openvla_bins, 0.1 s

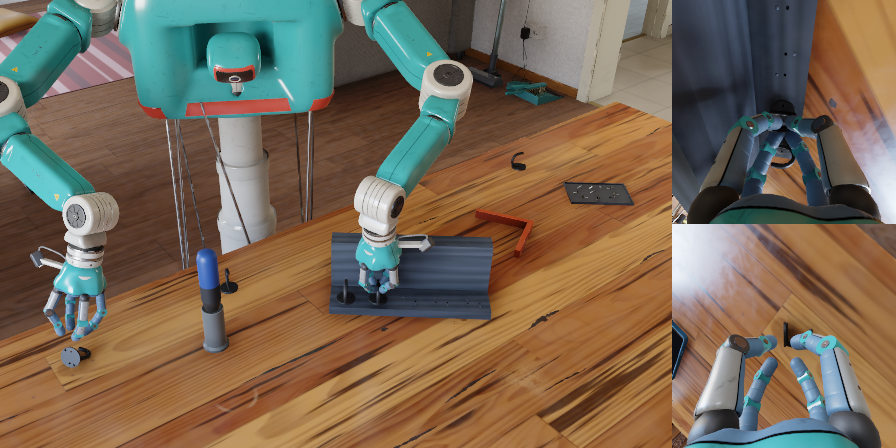R -459 184 1331, -22 94 25, 83 5 55, 26, tips 0 -19 123, 19 0 123, 0 20 123, -20 0 123. L 80 115 1451, 2 73 68, 69 48 -54, 9, tips 0 12 123, 12 0 123, 0 -10 123, -10 0 122. Base. Camera 1702, 0 -84 -54

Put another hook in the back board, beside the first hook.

128 128 128 128 128 128 52 128 128 128 128 128 128 128 128 128 128 128 128 128 128 128 128 128 128 0 128 128 128 129 128 128 128 128 128 128 128 128 128 128 128
